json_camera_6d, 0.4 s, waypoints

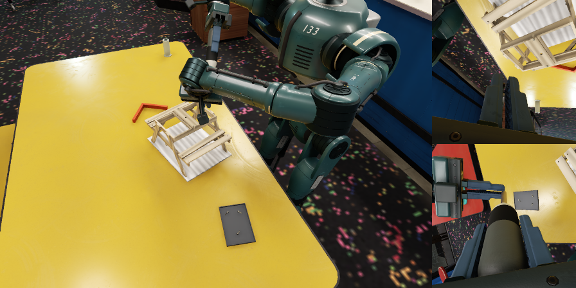R -10 -283 873, -11 99 -1, -24 -2 97, 36. L -29 -120 860, 8 18 98, -99 -11 10, 5. Base. Camera 885, 0 -71 -70
{"right": {"position": [-0.010, -0.283, 0.873], "rotation": [-0.964, -0.112, -0.241, -0.240, -0.021, 0.971], "gripper": 0.036}, "left": {"position": [-0.029, -0.120, 0.860], "rotation": [-0.128, 0.978, -0.166, -0.988, -0.111, 0.105], "gripper": 0.005}, "base": [0.000, 0.000, 0.000]}

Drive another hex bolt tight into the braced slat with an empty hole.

{"right": {"position": [-0.008, -0.289, 0.876], "rotation": [-0.966, -0.098, -0.237, -0.233, -0.050, 0.971], "gripper": 0.000}, "left": {"position": [-0.029, -0.106, 0.860], "rotation": [-0.159, 0.973, -0.165, -0.984, -0.141, 0.111], "gripper": 0.015}, "base": [0.000, 0.000, 0.000]}
